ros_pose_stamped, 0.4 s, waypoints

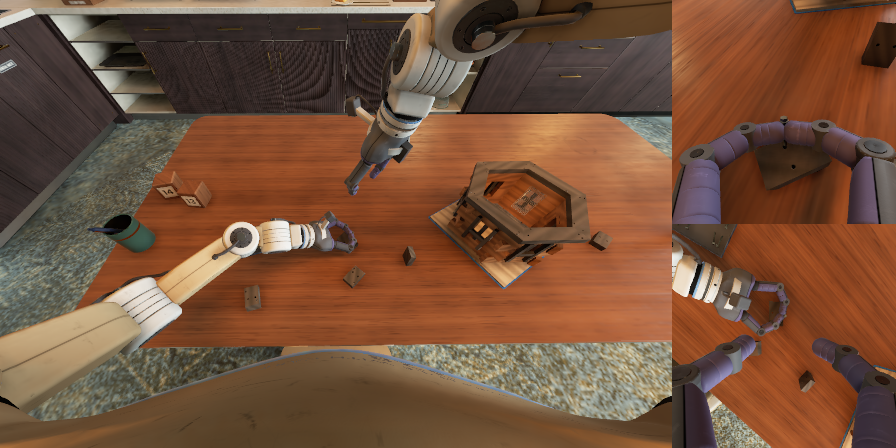R 427 -57 260, 19 19 -96, 71 -70 0, 48, tips 0 -32 146, 0 32 146. L 442 -48 33, 35 -79 -50, -91 -41 0, 0, tips 0 7 130, 0 -6 130. Base. Head 0 55. Camera 95 0 586, 57 0 -82, 0 -100 0
right_pose: {position: {x: 0.4268, y: -0.0574, z: 0.2604}, orientation: {x: -0.914, y: -0.383, z: -0.126, w: 0.051}}
right_gripper: {position: 0.0476}
right_thumb: {thumb_x: 0.0000, thumb_y: -0.0325, thumb_z: 0.1457}
right_index: {index_x: 0.0000, index_y: 0.0317, index_z: 0.1463}
left_pose: {position: {x: 0.4420, y: -0.0483, z: 0.0330}, orientation: {x: 0.728, y: -0.470, z: 0.419, w: 0.272}}
left_gripper: {position: 0.0000}
left_thumb: {thumb_x: 0.0000, thumb_y: 0.0071, thumb_z: 0.1295}
left_index: {index_x: 0.0000, index_y: -0.0060, index_z: 0.1302}
base: {forward: 0.0000, left: 0.0000, turn_left: 0.000}
head: {pan: 0.000, tilt: 0.961}

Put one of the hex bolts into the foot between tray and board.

right_pose: {position: {x: 0.4269, y: -0.0573, z: 0.2604}, orientation: {x: -0.914, y: -0.383, z: -0.126, w: 0.050}}
right_gripper: {position: 0.0482}
right_thumb: {thumb_x: 0.0000, thumb_y: -0.0329, thumb_z: 0.1456}
right_index: {index_x: 0.0000, index_y: 0.0325, index_z: 0.1463}
left_pose: {position: {x: 0.4427, y: -0.0478, z: 0.0290}, orientation: {x: 0.728, y: -0.470, z: 0.419, w: 0.272}}
left_thumb: {thumb_x: 0.0000, thumb_y: 0.0041, thumb_z: 0.1283}
left_index: {index_x: 0.0000, index_y: 0.0018, index_z: 0.1249}
head: {pan: 0.001, tilt: 0.961}
